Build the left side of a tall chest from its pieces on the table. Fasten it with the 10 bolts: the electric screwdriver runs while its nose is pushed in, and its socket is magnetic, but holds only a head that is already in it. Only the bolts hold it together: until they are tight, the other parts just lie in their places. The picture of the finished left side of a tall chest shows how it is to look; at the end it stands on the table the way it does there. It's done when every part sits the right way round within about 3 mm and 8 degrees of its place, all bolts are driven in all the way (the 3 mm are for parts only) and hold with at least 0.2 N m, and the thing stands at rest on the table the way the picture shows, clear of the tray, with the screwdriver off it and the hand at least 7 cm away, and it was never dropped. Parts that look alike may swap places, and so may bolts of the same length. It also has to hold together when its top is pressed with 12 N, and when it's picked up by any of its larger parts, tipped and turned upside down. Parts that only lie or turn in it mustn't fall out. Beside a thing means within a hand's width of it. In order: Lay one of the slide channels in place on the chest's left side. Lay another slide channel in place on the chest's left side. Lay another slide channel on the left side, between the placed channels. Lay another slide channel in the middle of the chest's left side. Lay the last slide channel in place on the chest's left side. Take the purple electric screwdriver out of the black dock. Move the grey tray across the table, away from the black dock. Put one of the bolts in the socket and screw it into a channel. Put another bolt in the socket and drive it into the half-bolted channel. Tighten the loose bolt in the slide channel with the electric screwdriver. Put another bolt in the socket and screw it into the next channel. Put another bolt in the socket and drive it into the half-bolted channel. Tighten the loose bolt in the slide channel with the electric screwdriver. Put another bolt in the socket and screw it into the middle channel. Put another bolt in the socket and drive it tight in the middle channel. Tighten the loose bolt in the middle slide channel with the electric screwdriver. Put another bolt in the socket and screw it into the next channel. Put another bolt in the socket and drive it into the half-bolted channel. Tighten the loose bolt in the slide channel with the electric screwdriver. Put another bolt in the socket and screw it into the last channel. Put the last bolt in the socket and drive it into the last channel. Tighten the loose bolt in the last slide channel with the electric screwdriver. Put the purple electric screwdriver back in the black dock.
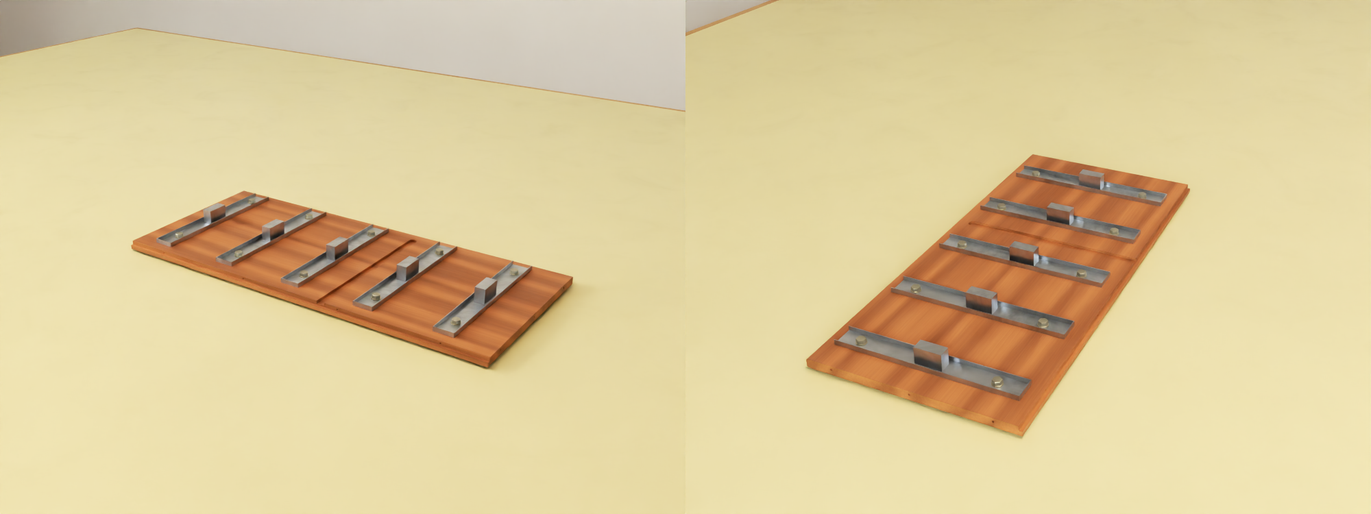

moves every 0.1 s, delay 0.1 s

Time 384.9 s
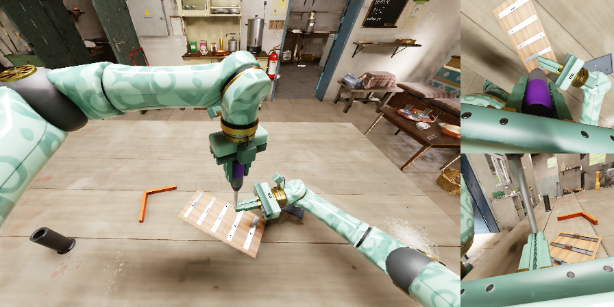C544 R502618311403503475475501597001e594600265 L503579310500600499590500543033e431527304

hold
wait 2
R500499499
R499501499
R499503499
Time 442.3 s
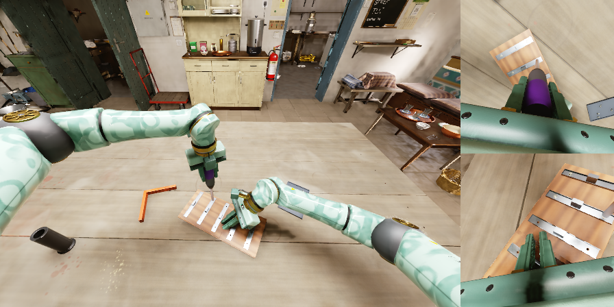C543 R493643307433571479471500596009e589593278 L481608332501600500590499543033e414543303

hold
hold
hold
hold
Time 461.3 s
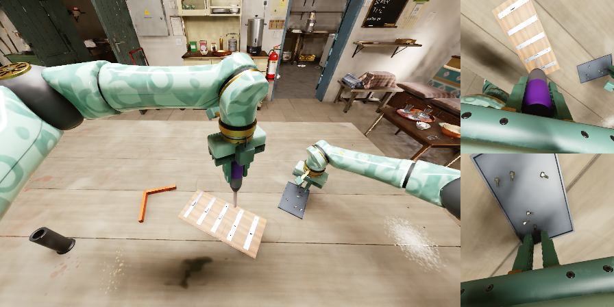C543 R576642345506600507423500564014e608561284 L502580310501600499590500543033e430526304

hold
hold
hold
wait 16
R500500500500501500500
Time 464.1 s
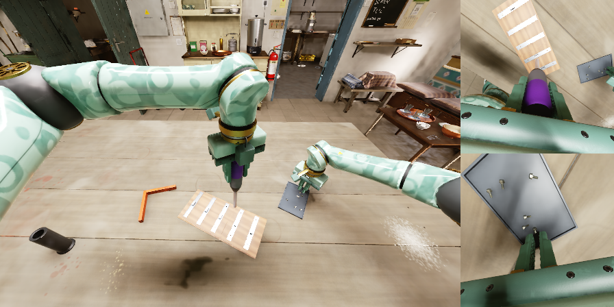C544 R575644344505600504438500578009e607563284 L502580310501600499590500543033e430526304

R500504499
R500503500
R500503499
R500502499
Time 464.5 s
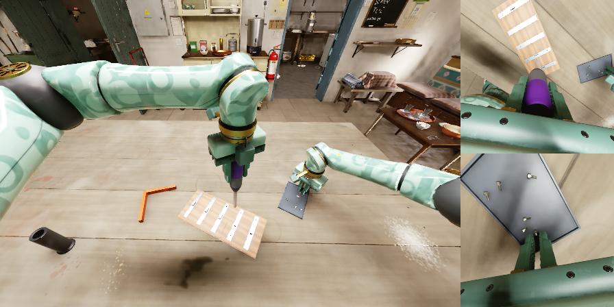C544 R576646344505600504440500580009e607564284 L502580310501600499590500543033e430526304

R500499499
hold
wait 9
R500500500500500500497
hold
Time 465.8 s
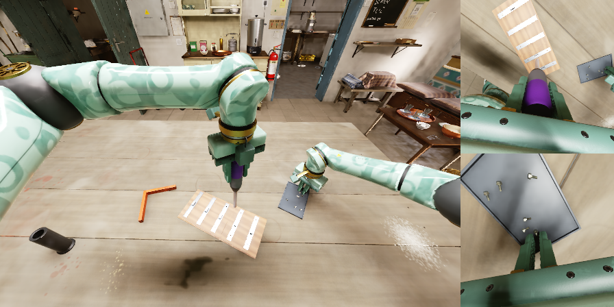C544 R576646344505600504439500580009e607564284 L502580310501600499590500543033e430526304

R499499499500500500497
hold
R500499500
R500499500500500500509
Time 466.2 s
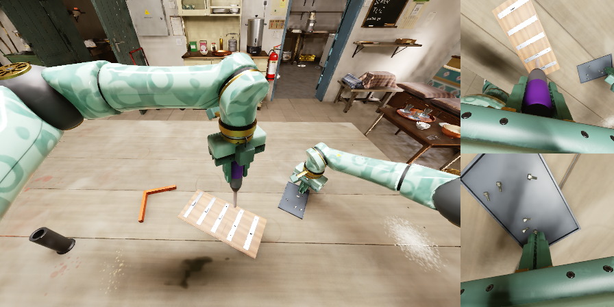C544 R576646344505600504439500580002e607564284 L502580310501600499590500543033e430526304

hold
hold
hold
hold
hold
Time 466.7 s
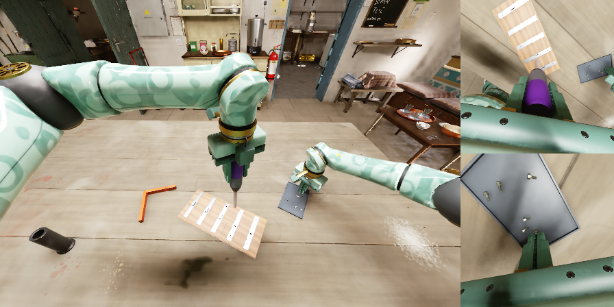C544 R576646344505600504439500580002e607564284 L502580310501600499590500543033e430526304

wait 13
R500498499500500500505
R500494499
R498488498
R493483496499501503505
R486481492498503508500
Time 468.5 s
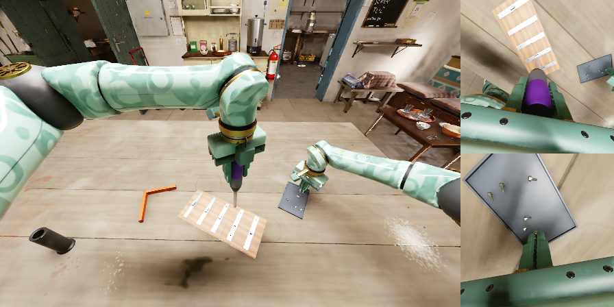C544 R575642344505600504439500580002e607563284 L502580310501600499590500543033e430526304

R473484486496505515500
R462488480493506520500
R455491479492507524500
R452492478491507525500
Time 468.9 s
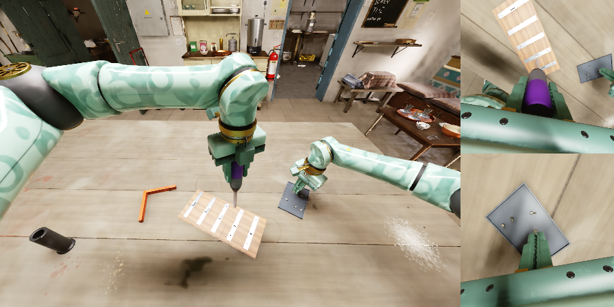C543 R562636338482598497447493584002e611562281 L502580310501600499590500543033e430526304

R452491478490507526500
R452490477489507526500
R453490477489507526500
R453489478488507525500
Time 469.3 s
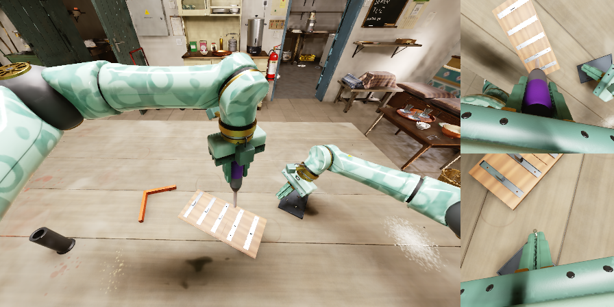C543 R542632328447584487459489591002e611569277 L502580310501600499590500543033e430526304

R452489478488506525500
R452489478487505525500
R453489477487505525500
R456488479487504524500
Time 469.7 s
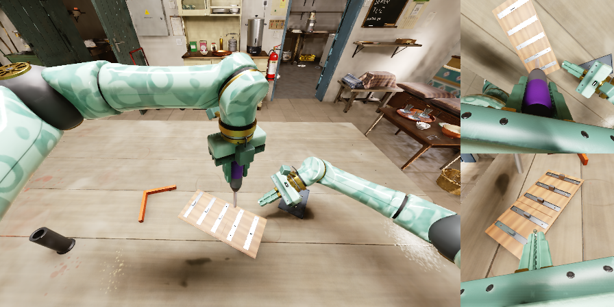C543 R523628319420557479471494595002e609580274 L502580310501600499590500543033e430526304

R461488481489503520500
R466489485492502515500
R474491490495502508500
R482494494498501503500
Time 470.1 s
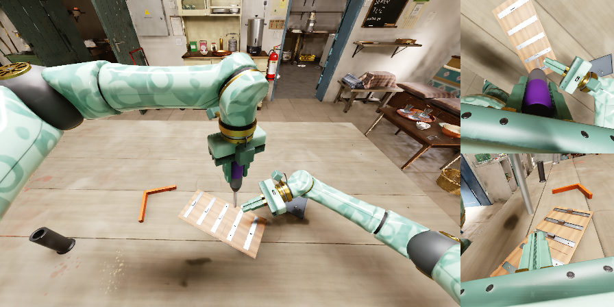C543 R507624312408531476475500597002e602590270 L502580310501600499590500543033e430526304

R488496496
R493497497500500501500
R497498498
hold
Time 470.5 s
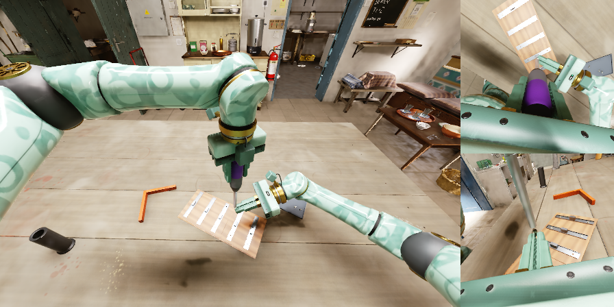C543 R503622311407529476476501597002e600592270 L502580310501600499590500543033e430526304

R500499500
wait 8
R500499499
R499498498
R498497498
R499496499
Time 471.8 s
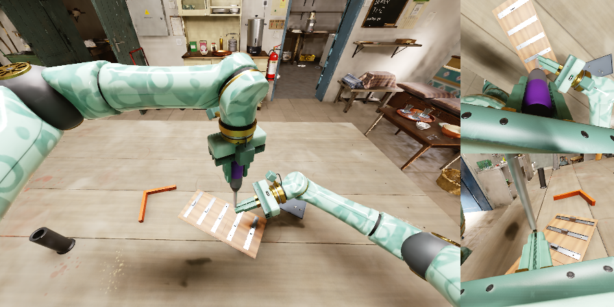C543 R502621311407529477476501597002e600592270 L502580310501600499590500543033e430526304

R500495500
R500494499
R500493499
R500492499
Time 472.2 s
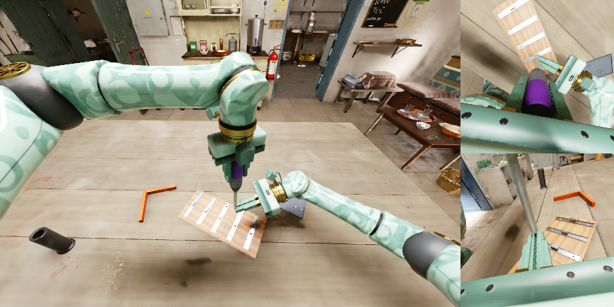C544 R502620311407530477476501597002e601591270 L502579310501600499590500543033e430526304

R499492500499500504500
R498494499497500511500
R497495499496500518500
R497496499495500520500
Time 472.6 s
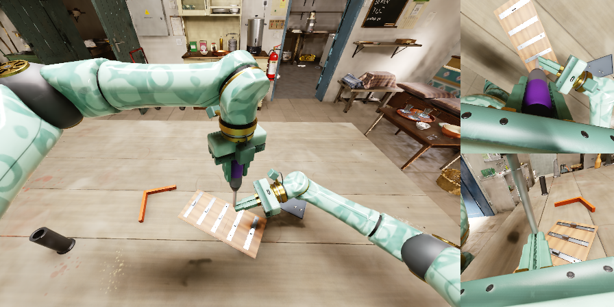C543 R502618311405521476476501597001e600592269 L502579310500600499590501543033e430525304

R498496499496500516505
R499497499498500509500
R500498499
R501498500
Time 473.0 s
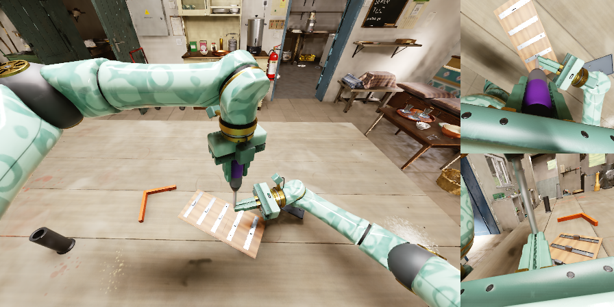C543 R502618310403502475475501597002e595598266 L502579310500600499590501543033e430525304

hold
hold
hold
R499500499
R499502499
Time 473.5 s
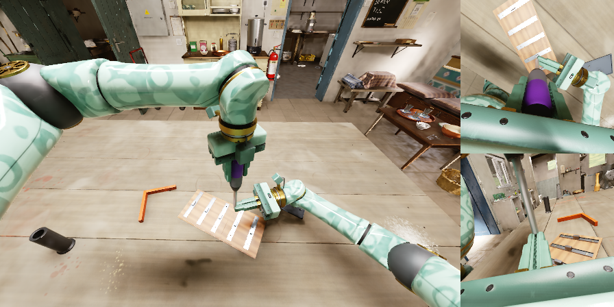C543 R502618311403502475475501597002e595598267 L502579310500600499590500543033e430526304

R499504500
R499504500
hold
hold
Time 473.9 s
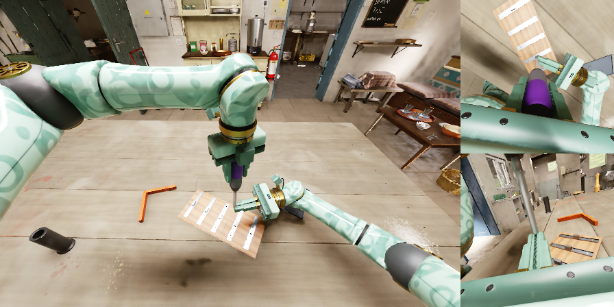C544 R502619311403501475475501597002e594599267 L502580310500600499590500543033e430526304

hold
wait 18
R500501499500500499515
R500501499500500499508
hold
